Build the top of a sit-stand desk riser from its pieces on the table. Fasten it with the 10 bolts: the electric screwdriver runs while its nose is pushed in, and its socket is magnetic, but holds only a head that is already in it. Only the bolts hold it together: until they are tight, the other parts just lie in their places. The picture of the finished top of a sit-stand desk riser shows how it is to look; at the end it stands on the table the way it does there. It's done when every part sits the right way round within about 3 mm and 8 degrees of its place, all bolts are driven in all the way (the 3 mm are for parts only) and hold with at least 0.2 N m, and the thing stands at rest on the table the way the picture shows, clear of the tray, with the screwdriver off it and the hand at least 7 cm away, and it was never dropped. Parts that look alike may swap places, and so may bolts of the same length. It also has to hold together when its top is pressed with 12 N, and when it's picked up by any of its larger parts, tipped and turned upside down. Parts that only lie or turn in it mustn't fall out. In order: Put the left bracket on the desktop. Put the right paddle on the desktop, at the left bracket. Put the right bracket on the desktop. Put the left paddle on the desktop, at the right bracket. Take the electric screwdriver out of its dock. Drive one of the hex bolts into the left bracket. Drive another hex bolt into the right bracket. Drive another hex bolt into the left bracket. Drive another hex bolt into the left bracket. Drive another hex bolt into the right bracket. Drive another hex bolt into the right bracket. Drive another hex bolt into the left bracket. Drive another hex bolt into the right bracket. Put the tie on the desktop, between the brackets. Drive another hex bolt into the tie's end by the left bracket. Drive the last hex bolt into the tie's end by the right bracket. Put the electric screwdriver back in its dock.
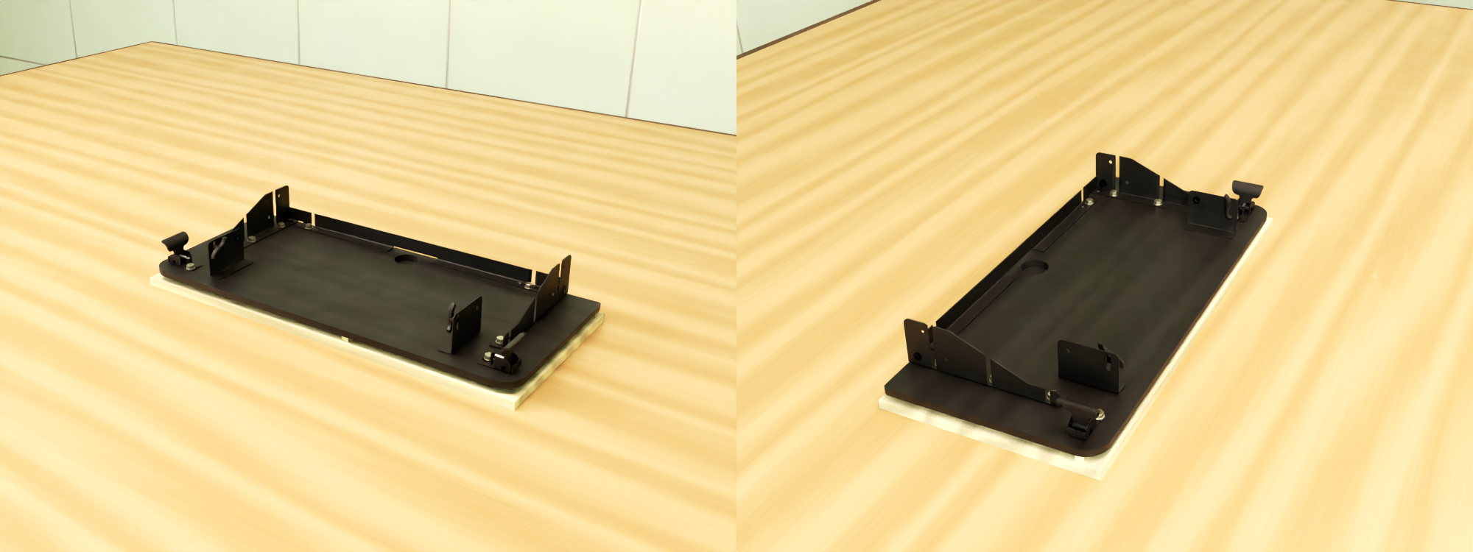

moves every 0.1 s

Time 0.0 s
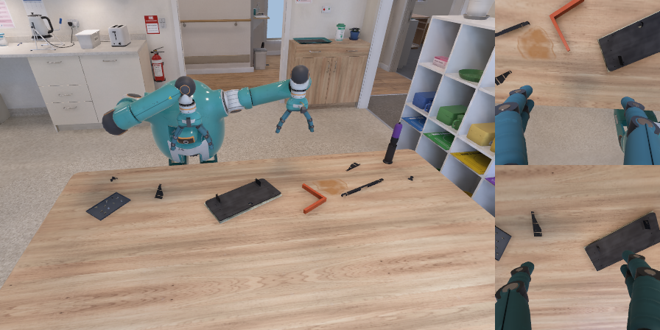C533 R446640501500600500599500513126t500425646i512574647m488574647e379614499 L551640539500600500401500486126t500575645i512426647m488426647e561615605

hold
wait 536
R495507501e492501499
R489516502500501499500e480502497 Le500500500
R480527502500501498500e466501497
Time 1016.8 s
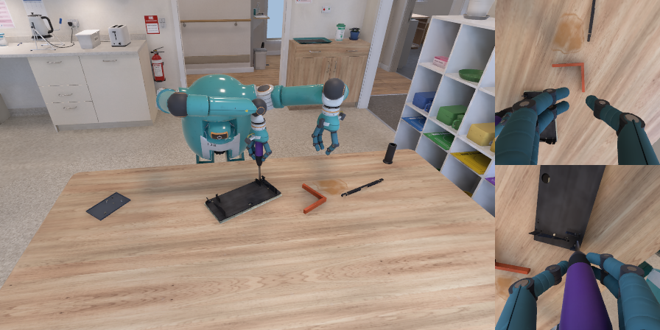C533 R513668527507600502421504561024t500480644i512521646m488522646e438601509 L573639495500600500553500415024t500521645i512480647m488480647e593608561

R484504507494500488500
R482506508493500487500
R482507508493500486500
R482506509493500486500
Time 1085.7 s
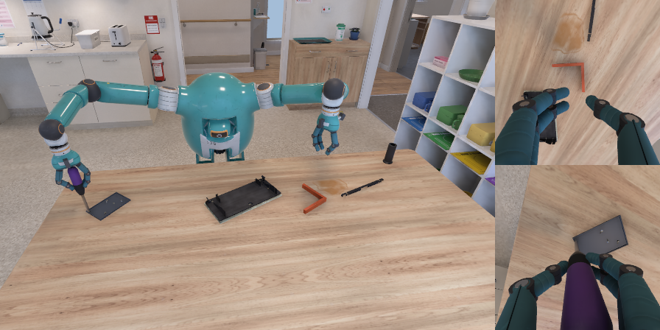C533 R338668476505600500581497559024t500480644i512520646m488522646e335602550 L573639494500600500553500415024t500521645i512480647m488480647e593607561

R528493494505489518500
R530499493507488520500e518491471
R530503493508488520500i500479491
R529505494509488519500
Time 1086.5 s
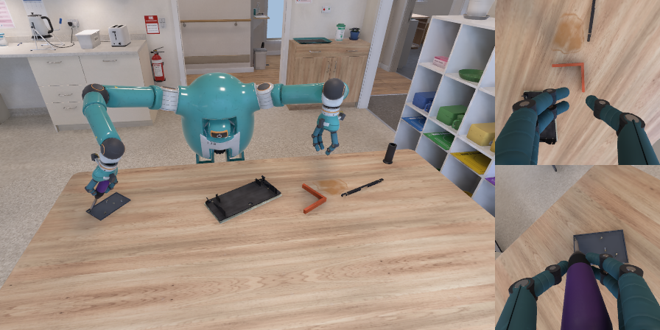C533 R361672471448584515550516585024t500480644i512520646m488522646e355599523 L573639494500600500553500415024t500521645i512480647m488480647e593607561

R524516494512491518500
R523518495513491517500
R522520496514491517500e548519470
R520521497514492517500 Le500499500
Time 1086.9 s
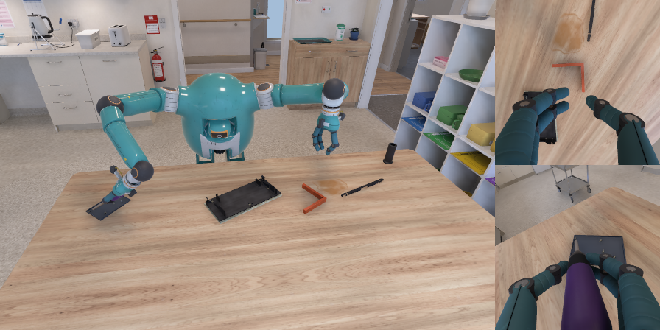C533 R370680469426564521535510593024t500480644i512520646m488522646e375606508 L573639494500600500553500415024t500521645i512480647m488480647e593608561

R517518497513494515500e542527480
R514514497510496512500
R507519501508497508500
R504511499504498505500
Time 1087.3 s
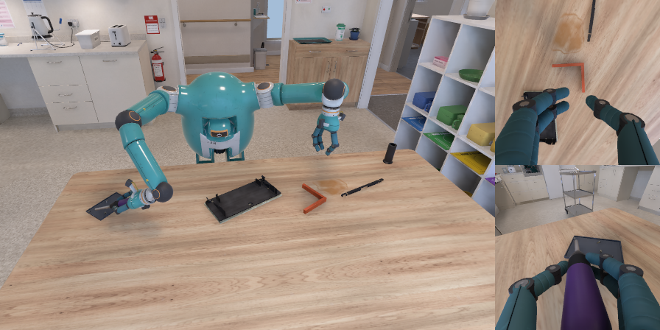C533 R376687468414545524527500596024t500480644i512520646m488522646e390617502 L573639494500600500553500415024t500521645i512480647m488480647e593606562

R501505500
hold
R500499500
hold
Rt500527487
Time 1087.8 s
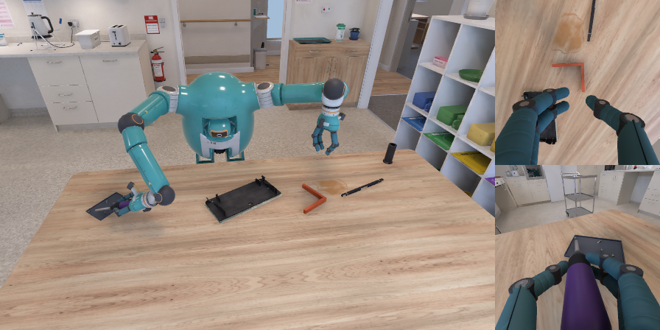C533 R376688468413543524526500597024t500480644i512520646m488522646e391618502 L573639494500600500553500415024t500521645i512480647m488480647e593606562

hold
hold
hold
hold
hold
hold
hold
hold
hold
hold
hold
hold
hold
hold
hold
Ri500480492
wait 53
Rm500475489
hold
hold
hold
hold
hold
hold
hold
hold
hold
hold
hold
hold
hold
hold
hold
hold
hold
hold
hold
hold
hold
hold
R500500500502499500500
R498500500507497498500
R496500500513495496500
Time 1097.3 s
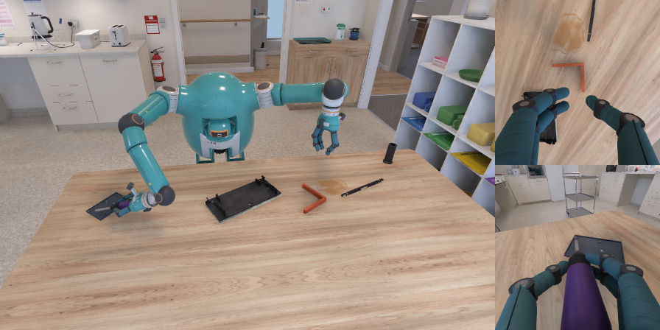C533 R376689468413543524524495597024t500480644i512520646m488522646e391619502 L573639494500600500553500415024t500521645i512480647m488480647e593606562

R494500500520492495500
R494501500526489494500
R493501499528489493500
R493501500527489493500e501501499
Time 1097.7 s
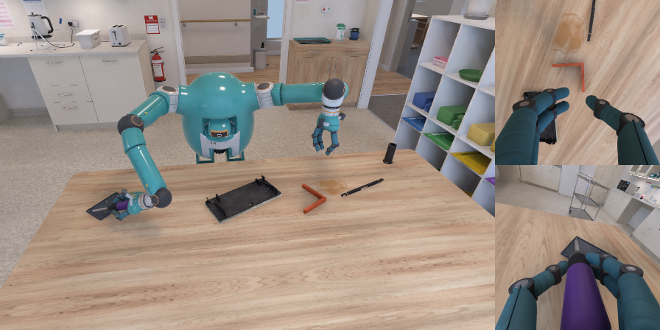C533 R373689468413541527509460591024t500480644i512520646m488522646e390620502 L573639494500600500553500415024t500521645i512480647m488480647e593606562

R494502500527488493500
R494501500525489493500
R495501500515494496500
R496501501
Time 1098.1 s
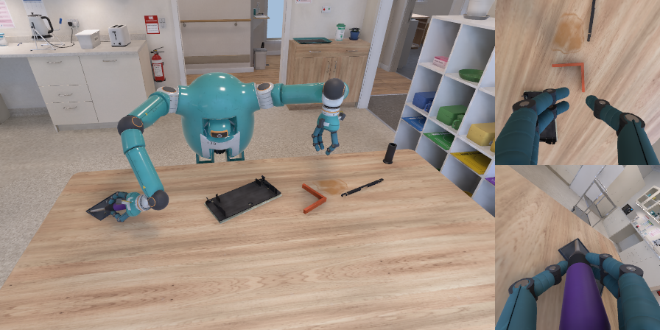C533 R370690468413540528493432573024t500480644i512519646m488522646e390621502 L573639494500600500553500415024t500521645i512480647m488480647e593607562

R498501501
hold
hold
hold
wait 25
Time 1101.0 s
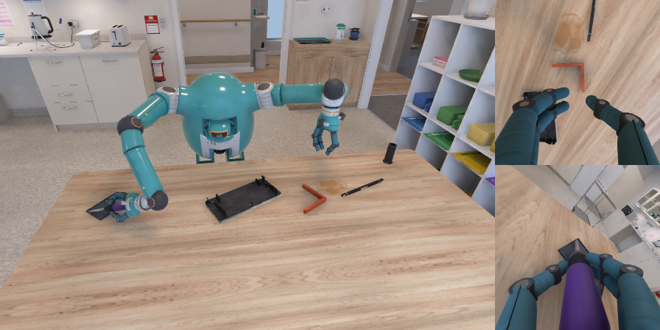C533 R369690468412539528492432573024t500480644i512519646m488522646e390621502 L573639494500600500553500415024t500521645i512480647m488480647e593607562

R500499501500499499500
R499499502
R498499502
hold
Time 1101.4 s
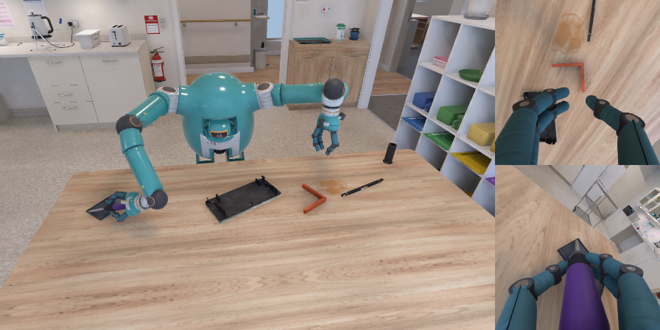C533 R369690469412540527491432573024t500480644i512519645m488522646e389620502 L573639494500600500553500415024t500521645i512480647m488480647e593607562

R498499501
R498499502
R498499502
R498499502500499500500
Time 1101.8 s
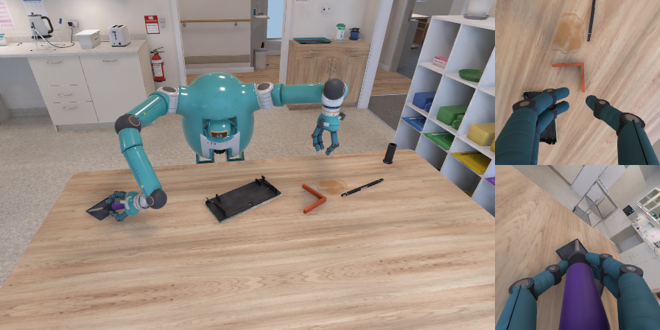C533 R368690469412540527491432573024t500480644i512519645m488522646e388620502 L573639494500600500553500415024t500521645i512480647m488480647e593607562

R498499501
R498500501
R499500501
R499500501
R499499501
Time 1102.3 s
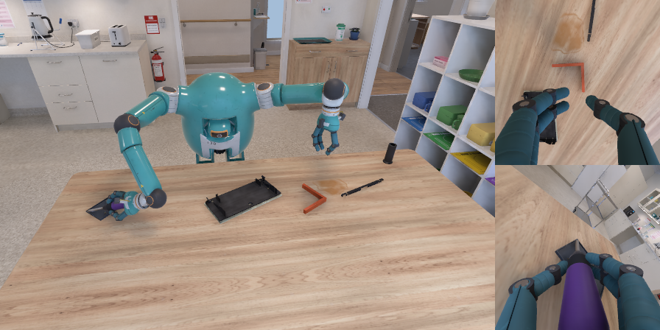C533 R367690470412540526491432573024t500480644i512519645m488521646e387620502 L573639494500600500553500415024t500521645i512480647m488480647e593607562

hold
hold
hold
hold
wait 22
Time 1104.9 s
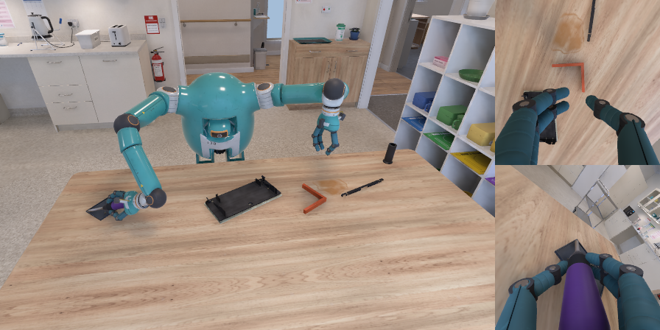C533 R367690470412540526491432573024t500480644i512519645m488521646e387619502 L573639494500600500553500415024t500521645i512480647m488480647e593607562

R499500500498501500500
R499499500493503501500
R499499500488505503500
R498499500483507504500
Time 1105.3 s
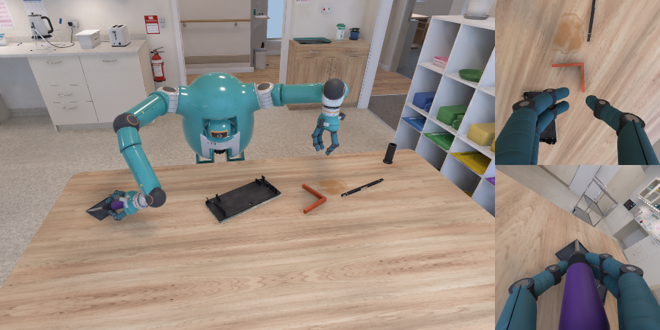C533 R367690470412541526497442581024t500480644i512519645m488521646e386619503 L573639494500600500553500415024t500521645i512480647m488480647e593607562

R498499500480508504500e498495501
R500498501478509505500
R500499501478509505500
R500500501478509505500
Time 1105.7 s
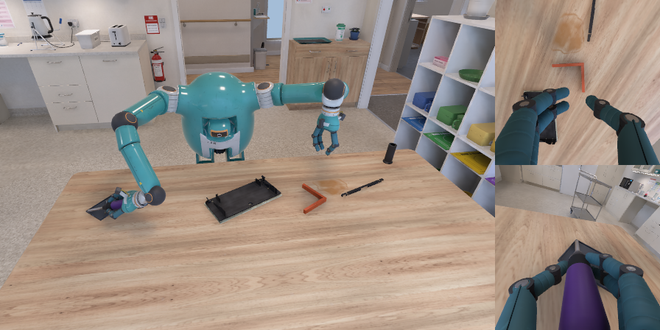C533 R367690470413543524511471595024t500480644i512519645m488522646e385618503 L573639494500600500553500415024t500521645i512480647m488480647e593606562

R500499501478509505500
R500499502478509504500
R500499502478509504500
R500499501479509505500
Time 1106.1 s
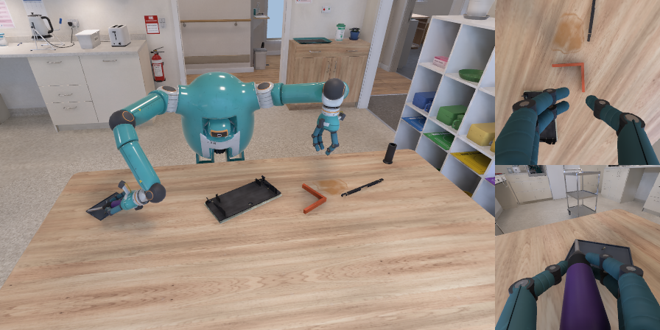C533 R367690470413545521525504597024t500480644i512519645m488522646e382617504 L573639494500600500553500415024t500521645i512480647m488480647e593606562

R500500501479509505500e500497500
R500500502478509505500
R500500502479509505500
R500499501481508504500
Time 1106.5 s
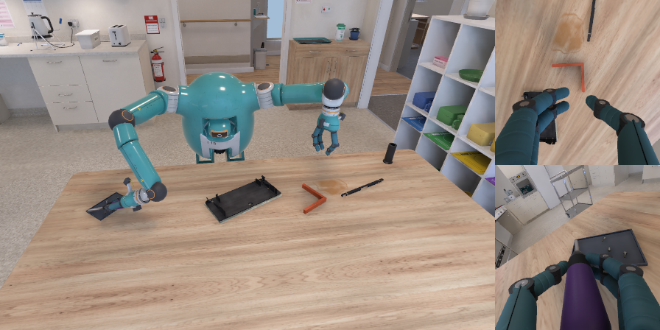C533 R367690471412544518536536586024t500480644i512519645m488522646e382616504 L573639494500600500553500415024t500521645i512480647m488480647e593607562

R500500501485506503500
R500500501492504501500
R500500501
hold
R500499501500500500500
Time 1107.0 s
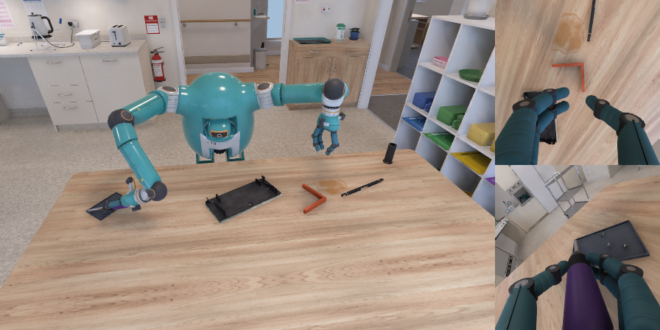C533 R367690471412545518539545580024t500480644i512520645m488522646e381616504 L573639494500600500553500415024t500521645i512480647m488480647e593607562

Ri500480493
hold
hold
Ri500480492
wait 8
R502499500
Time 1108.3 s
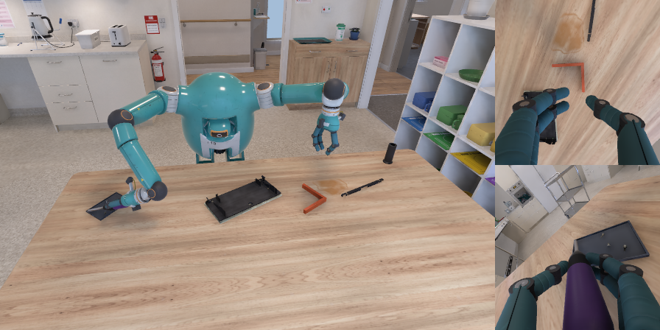C533 R367690471412545518539545580024t500480644i512520646m488522646e381616504 L573639494500600500553500415024t500521645i512480647m488480647e593607562

R506497499
R512495497
R515495496
R514496496
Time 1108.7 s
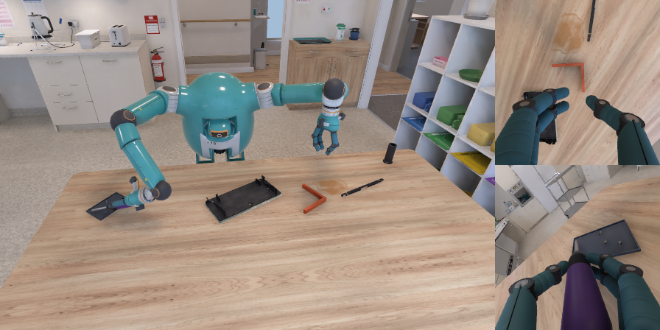C533 R372689470412545518539545580024t500480644i512520646m488522646e384616503 L573639494500600500553500415024t500521645i512480647m488480647e593607562

R512497496
R509497497
R506498498
hold
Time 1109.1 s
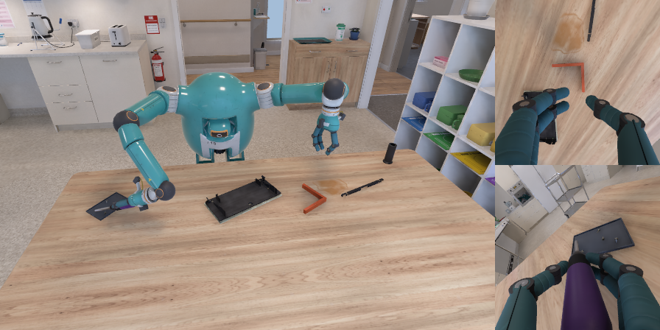C533 R375688469412545518539545580024t500480644i512520646m488522646e387616503 L573639494500600500553500415024t500521645i512480647m488480647e593607562

hold
hold
hold
R500499500
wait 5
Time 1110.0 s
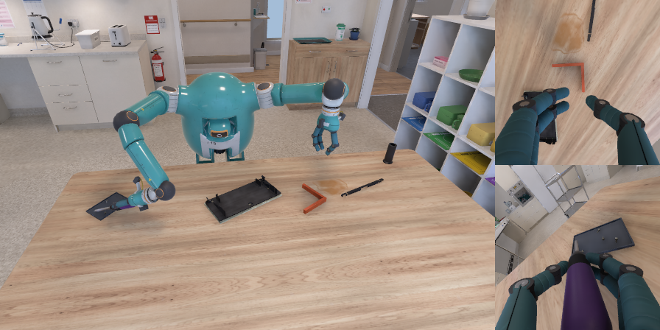C533 R375688469412545518539545580024t500480644i512520646m488522646e387616503 L573639494500600500553500415024t500521645i512480647m488480647e593607562

hold
hold
hold
hold
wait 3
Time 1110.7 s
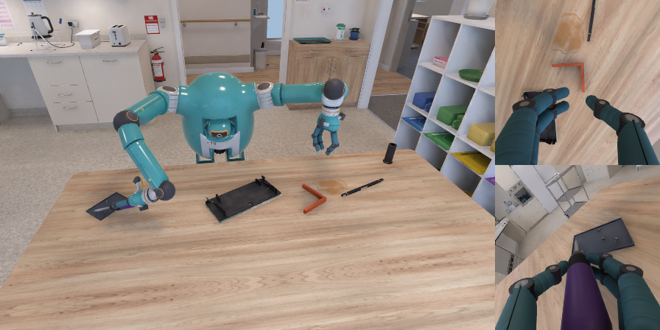C533 R375688469412545518539545580024t500480644i512520646m488522646e387616503 L573639494500600500553500415024t500521645i512480647m488480647e593607562

hold
hold
hold
hold
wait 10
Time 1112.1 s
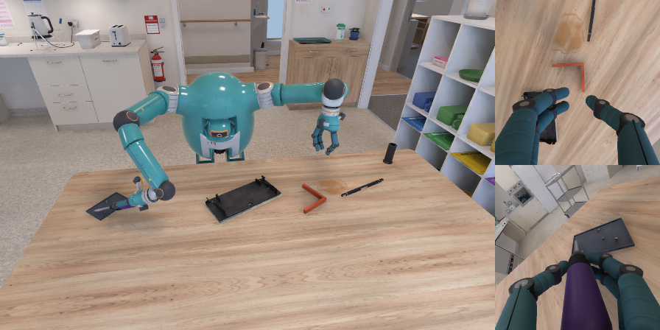C533 R375688469412545518539545580024t500480644i512520646m488522646e387616503 L573639494500600500553500415024t500521645i512480647m488480647e593607562

hold
hold
hold
hold
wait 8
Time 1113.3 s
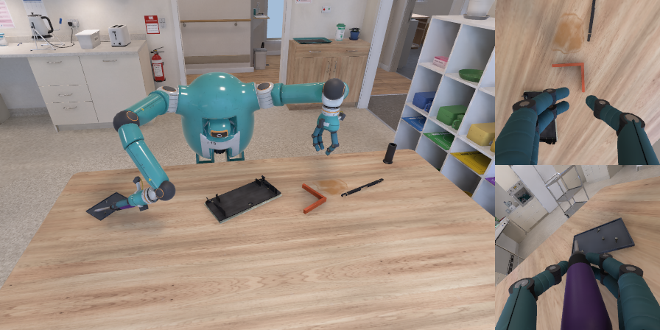C533 R375688469412545518539545580024t500480644i512520646m488522646e387616503 L573639494500600500553500415024t500521645i512480647m488480647e593607562

hold
hold
hold
hold
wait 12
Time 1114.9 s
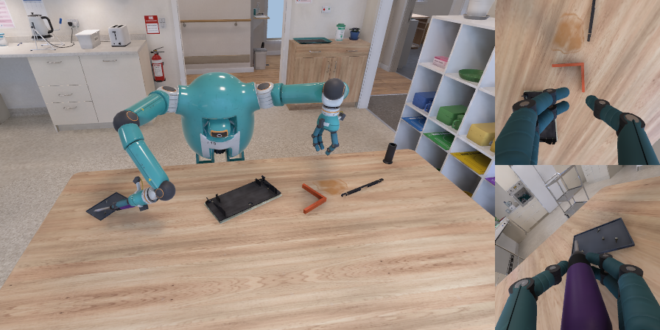C533 R375688469412545518539545580024t500480644i512520646m488522646e387616503 L573639494500600500553500415024t500521645i512480647m488480647e593607562

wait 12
Ri500479492
hold
hold
hold
hold
hold
hold
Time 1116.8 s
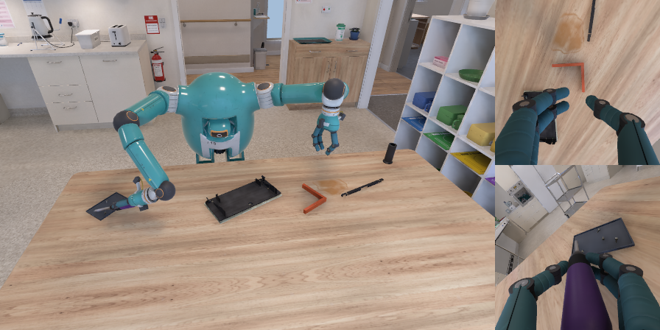C533 R375688469412545518539545580024t500480644i512520646m488522646e387616503 L573639494500600500553500415024t500521645i512480647m488480647e593607562

hold
hold
hold
hold
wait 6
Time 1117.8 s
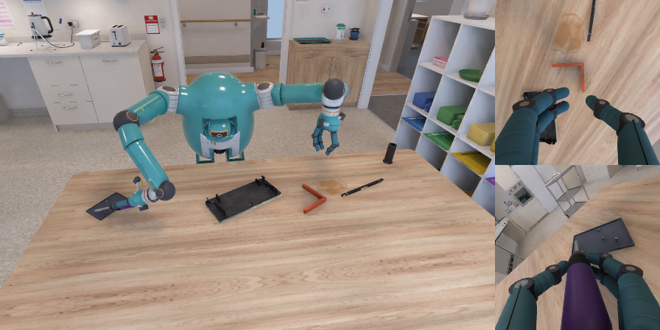C533 R375688469412545518539545580024t500480644i512520646m488522646e387616503 L573639494500600500553500415024t500521645i512480647m488480647e593607562

R500492501
R500480501e497484502
R508470503500498499500
R521467508500496497500e500472505
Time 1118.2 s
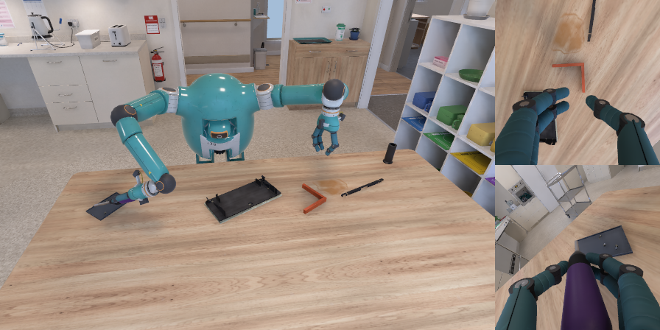C533 R377679470412546516538545581024t500480644i512520646m488522646e386611503 L573639494500600500553500415024t500521645i512480647m488480647e593608561

R534469511499495495500e509467505
R542479514499494494500 Le500501500
R546487517500492493500e519477502
R545489518500491493500e522474504
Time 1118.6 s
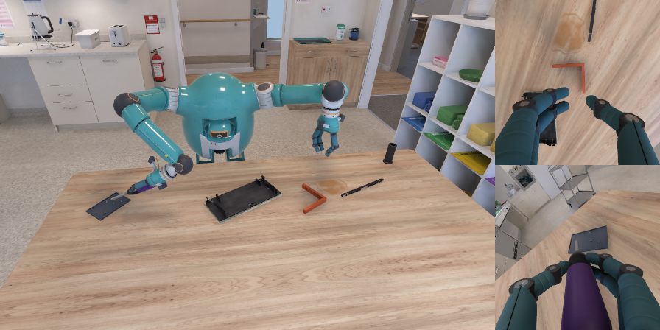C533 R396671476416554506533542585024t500480644i512520646m488522646e390600505 L573639494500600500553500415024t500521645i512480647m488480647e593607561

R546482516498491492500
R545489519500491491500
R545487517500490490500e518478506
R544489517501489490500e522475508
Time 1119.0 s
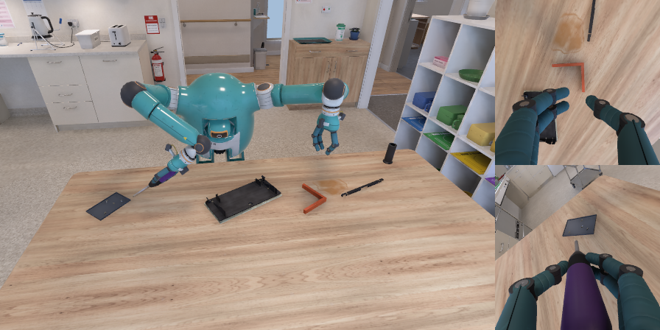C533 R415666484424565493525539589024t500480644i512520646m488522646e398590507 L573639494500600500553500415024t500521645i512480647m488480647e593607561

R542488517502489490500
R540489518502489490500
R539488517502488489500e509486506
R539489517503487489500
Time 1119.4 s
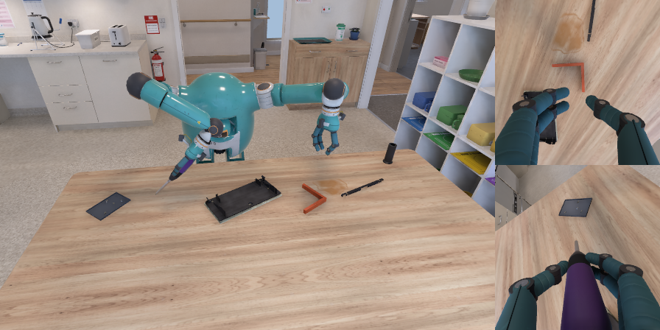C533 R433662491437576483514533593024t500480644i512519646m488522646e404583510 L573639494500600500553500415024t500521645i512480647m488480647e593607562

R539489515503487489500
R537491513504487489500
R536490511505487489500e506494504
R536490511505487490500
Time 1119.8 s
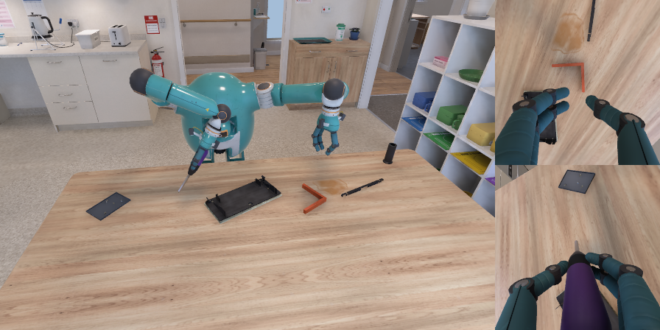C533 R449658496454586477500526597024t500480644i512519646m488522646e407580511 L573639494500600500553500415024t500521645i512480647m488480647e593607562

R536490510506487490500
R535491508506487490500
R535492506506487490500
R536492504507487491500
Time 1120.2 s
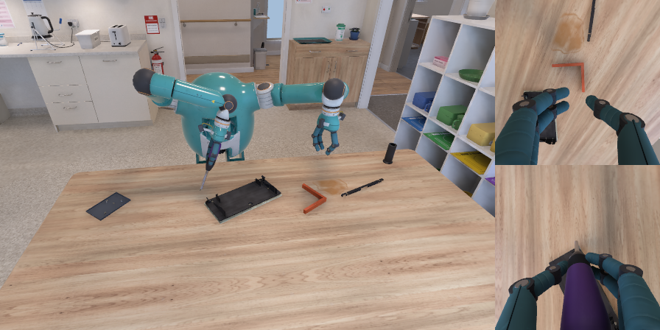C533 R465655500471593478484518597024t500480644i512519646m488522646e410580511 L573639494500600500553500415024t500521645i512480647m488480647e593607562

R537493503507487491500
R538494503507487491500
R538494503508488492500
R539495502508488493500
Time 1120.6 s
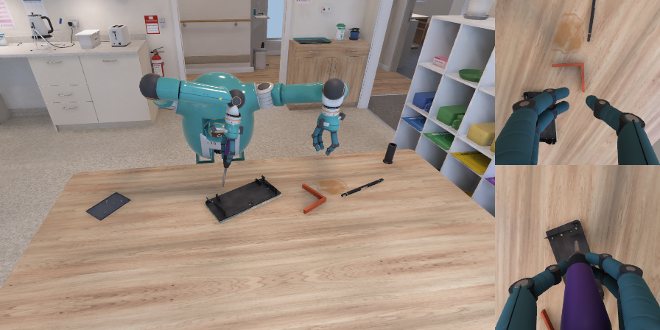C533 R482652501486598485468510594024t500480644i512519646m488522646e415584510 L573639494500600500553500415024t500521645i512480647m488480647e593607562

R540496501507488494500e523509499
R541496500507489494500
R542496500507490494500
R543497500507490495500e532513504
